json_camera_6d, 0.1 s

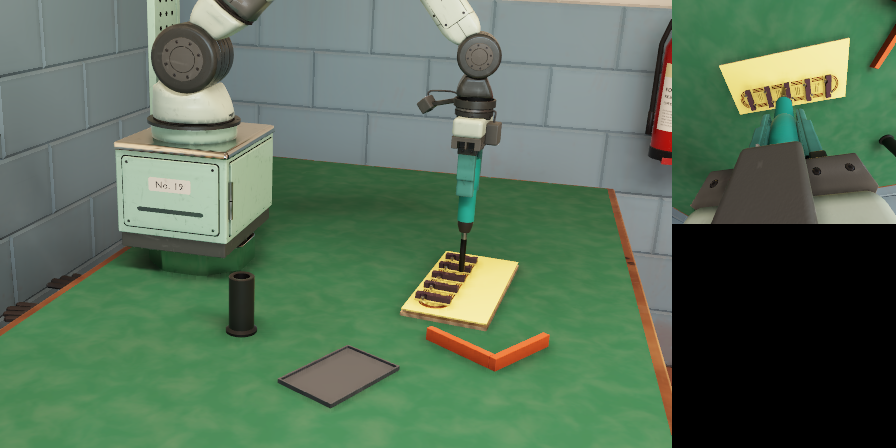R 226 -65 1428, -3 95 31, -36 27 -89, 34. Camera 552, 4 -95 -31
{"arm": {"position": [0.226, -0.065, 1.428], "rotation": [0.933, 0.139, -0.331, -0.357, 0.275, -0.893], "gripper": 0.034}}

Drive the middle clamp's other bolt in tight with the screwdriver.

{"arm": {"position": [0.223, -0.066, 1.429], "rotation": [0.933, 0.140, -0.330, -0.357, 0.274, -0.893], "gripper": 0.000}}
